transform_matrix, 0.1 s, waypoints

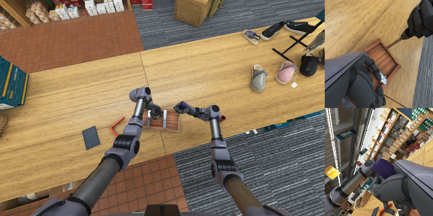R 448 -65 979, -46 89 7, 89 45 12, 0, tips 35 64 103, 21 39 66, 5 38 66, -11 34 62, -26 31 59. L 438 26 861, -85 -30 -44, -53 55 65, 3, tips 15 -34 109, 22 -60 110, 5 -44 74, -11 -40 66, -27 -37 59. Base. Head 0 69. Camera 216 0 1645, 36 0 -93, 0 -100 0
right matrix: -0.072 0.887 -0.455 0.448 -0.121 0.445 0.887 -0.065 0.990 0.119 0.075 0.979; gripper: 0.000; thumb: 0.035 0.064 0.103; index: 0.021 0.039 0.066; middle: 0.005 0.038 0.066; ring: -0.011 0.034 0.062; little: -0.026 0.031 0.059
left matrix: -0.043 -0.530 -0.847 0.438 -0.778 0.549 -0.304 0.026 0.626 0.646 -0.437 0.861; gripper: 0.003; thumb: 0.015 -0.034 0.109; index: 0.022 -0.060 0.110; middle: 0.005 -0.044 0.074; ring: -0.011 -0.040 0.066; little: -0.027 -0.037 0.059
base: 0.000 0.000 0.000
head: 0.000 1.200

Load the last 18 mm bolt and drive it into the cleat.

right matrix: -0.081 0.886 -0.456 0.448 -0.119 0.446 0.887 -0.065 0.990 0.126 0.069 0.972; thumb: 0.035 0.065 0.102; index: 0.020 0.046 0.059; middle: 0.008 0.047 0.058; ring: -0.009 0.042 0.053; little: -0.026 0.040 0.047
left matrix: -0.039 -0.532 -0.846 0.438 -0.776 0.550 -0.310 0.026 0.630 0.644 -0.434 0.861; thumb: 0.016 -0.033 0.109; ring: -0.012 -0.040 0.065; little: -0.027 -0.037 0.058
head: 0.004 1.200
